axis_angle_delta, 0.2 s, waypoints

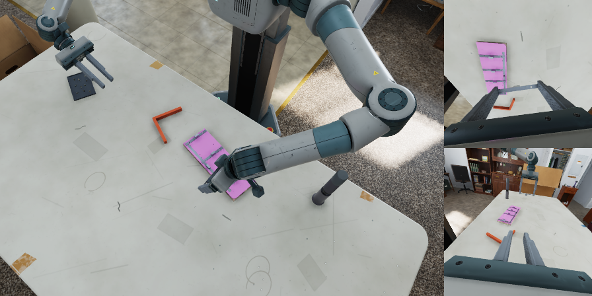R 558 -246 222, -1 90 -43, 100 1 0, 30. L 601 283 191, 0 -42 -91, 100 0 0, 107. Base. Camera 890 501 1056, -39 -26 -88, -60 80 3

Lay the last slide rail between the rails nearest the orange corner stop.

right position: 0.1 1.9 0.7; rotation: 1.00 -0.01 -0.01 24.3
left position: -0.9 -11.0 0.9; rotation: -1.00 -0.01 0.00 18.4; gripper: 9.6
base: 0.0 0.1 0.0
